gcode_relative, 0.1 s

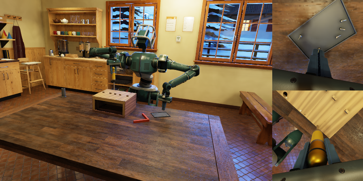R 313 -207 1080, 1 6 -100, 81 -59 -3, 31. L 345 299 810, -1 -6 -100, -25 -97 6, 2. Base. Camera 1799 502 1369, -92 -29 -27, -32 95 5

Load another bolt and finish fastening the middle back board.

T1 G91 G1 X-1.8 Y-11.2 Z-1.6 A3.7 B-0.6 C-0.1 S0.3
T2 G91 G1 X7.6 Y-13.9 Z11.2 A-3.9 B-0.7 C-6.4 S0.0
